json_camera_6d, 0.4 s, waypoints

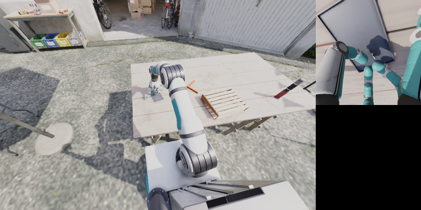R -29 -139 1059, 0 58 82, -56 -67 48, 14, tips 0 -15 133, 113 -37 129, 9 12 133, -9 12 133, -113 -37 129. Base. Head -11 55. Camera 1573, 0 -58 -82
{"arm": {"position": [-0.029, -0.139, 1.059], "rotation": [-0.826, 0.463, -0.322, -0.564, -0.673, 0.479], "gripper": 0.014, "thumb": [0.000, -0.015, 0.133], "index": [0.113, -0.037, 0.129], "middle": [0.009, 0.012, 0.133], "ring": [-0.009, 0.012, 0.133], "little": [-0.113, -0.037, 0.129]}, "base": [0.000, 0.000, 0.000], "head": [-0.185, 0.954]}

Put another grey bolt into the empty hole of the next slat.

{"arm": {"position": [-0.020, -0.160, 1.048], "rotation": [-0.732, 0.558, -0.390, -0.681, -0.595, 0.426], "gripper": 0.014, "thumb": [0.000, -0.015, 0.133], "index": [0.113, -0.037, 0.129], "middle": [0.009, 0.012, 0.133], "ring": [-0.009, 0.013, 0.133], "little": [-0.113, -0.036, 0.129]}, "base": [0.000, 0.000, 0.000], "head": [-0.186, 0.954]}
